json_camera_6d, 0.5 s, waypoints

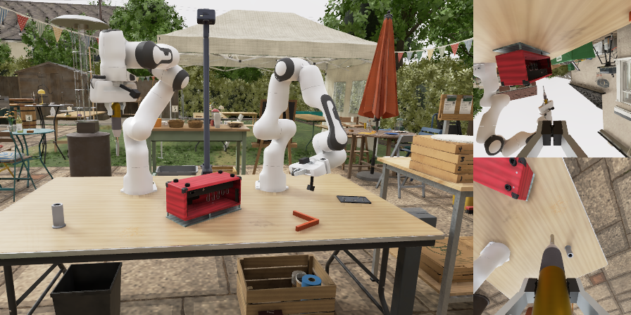R -443 -169 1197, -2 98 20, -40 18 -90, 34. L 262 72 1466, -87 30 -39, 42 6 -90, 2. Camera 1281, 2 -98 -19
{"right": {"position": [-0.443, -0.169, 1.197], "rotation": [0.918, 0.095, -0.385, -0.396, 0.177, -0.901], "gripper": 0.034}, "left": {"position": [0.262, 0.072, 1.466], "rotation": [0.246, 0.953, 0.176, 0.424, 0.057, -0.904], "gripper": 0.002}}

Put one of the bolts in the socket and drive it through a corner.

{"right": {"position": [-0.323, -0.169, 1.203], "rotation": [0.997, 0.006, 0.081, 0.079, 0.202, -0.976], "gripper": 0.024}, "left": {"position": [0.175, 0.049, 1.443], "rotation": [0.031, 0.975, 0.218, 0.466, 0.179, -0.867], "gripper": 0.005}}
